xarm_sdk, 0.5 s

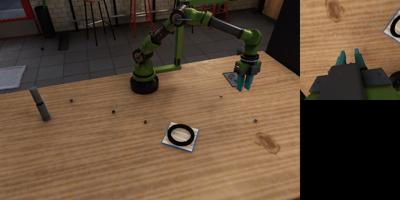R 386 365 191, 14 -1 -99, 2 -100 1, 30. Camera 1023 -227 782, -74 19 -65, 26 96 -2
arm.set_servo_cartesian([386.4, 365.2, 191.0, 179.5, -8.2, 1.2])
arm.set_gripper_position(268)

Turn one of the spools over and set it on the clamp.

arm.set_servo_cartesian([420.0, 436.7, 108.6, 179.7, -12.3, 1.5])
